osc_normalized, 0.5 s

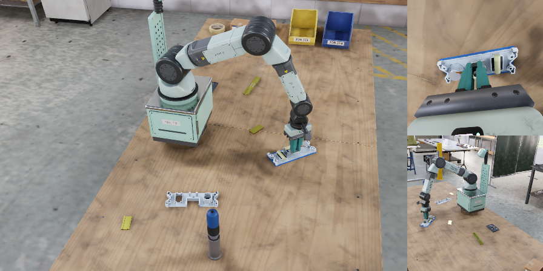R 484 -30 45, 0 0 -100, -78 -62 0, 12. Camera 523 -1309 1183, -24 72 -65, 96 27 -5

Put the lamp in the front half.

[0.013, -0.006, -0.085, -0.010, -0.010, 0.014, 1.00]
